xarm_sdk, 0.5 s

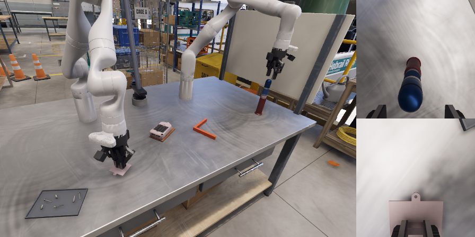R 533 -284 53, 0 0 -100, -79 -61 0, 17. L 472 634 264, 0 0 -100, 87 -50 0, 63. Camera 1053 -381 554, -71 47 -52, 52 85 6
right.set_servo_cartesian([532.7, -284.2, 53.2, -179.9, -0.1, -52.1])
right.set_gripper_position(166)
left.set_servo_cartesian([471.8, 634.1, 264.4, -179.9, 0.0, 60.1])
left.set_gripper_position(622)

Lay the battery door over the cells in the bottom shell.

right.set_servo_cartesian([509.1, -247.2, 95.3, -180.2, -1.5, -53.0])
right.set_gripper_position(94)
